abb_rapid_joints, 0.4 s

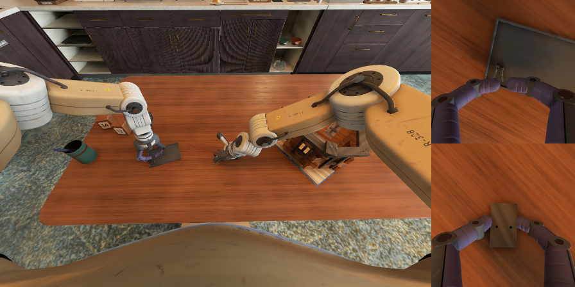R joints 88 4 -131 90 -26 -22 -144, 432 -20 18, 35 35 -87, 71 -71 0, 27, tips 0 -21 145, 0 22 146. L joints 91 22 -121 79 -67 6 -86, 409 280 31, -8 12 -99, 58 -80 -14, 7, tips 0 12 130, 0 -11 131. Torso joints 499. Base. Head 0 55. Camera 95 1 597, 57 0 -82, 0 -100 0
T_ROB_R: MoveAbsJ [88.4,3.9,-130.8,90.2,-25.6,-21.8,-144.2], vmax, fine, tool0;
T_ROB_R: g_MoveTo 26.8;
T_ROB_R: Set_thumb [0.0,-21.1,145.3];
T_ROB_R: Set_index [0.0,22.2,145.8];
T_ROB_L: MoveAbsJ [90.5,21.9,-121.0,78.9,-67.0,5.5,-86.2], vmax, fine, tool0;
T_ROB_L: g_MoveTo 6.8;
T_ROB_L: Set_thumb [0.0,12.0,130.3];
T_ROB_L: Set_index [0.0,-11.4,131.0];
Set_torso [499.3];
Set_base [0.0,0.0,0.0];
Set_head [0.0,55.1];

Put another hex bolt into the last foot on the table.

T_ROB_R: MoveAbsJ [88.4,3.9,-130.8,90.1,-25.6,-21.8,-144.2], vmax, fine, tool0;
T_ROB_R: g_MoveTo 11.8;
T_ROB_R: Set_thumb [0.0,4.0,134.2];
T_ROB_R: Set_index [0.0,-16.7,125.0];
T_ROB_L: MoveAbsJ [89.5,22.8,-121.0,80.3,-65.8,4.1,-85.8], vmax, fine, tool0;
T_ROB_L: g_MoveTo 7.1;
T_ROB_L: Set_thumb [0.0,11.9,130.3];
T_ROB_L: Set_index [0.0,-11.3,131.1];
Set_base [0.0,0.2,0.0];
Set_head [0.1,55.1];
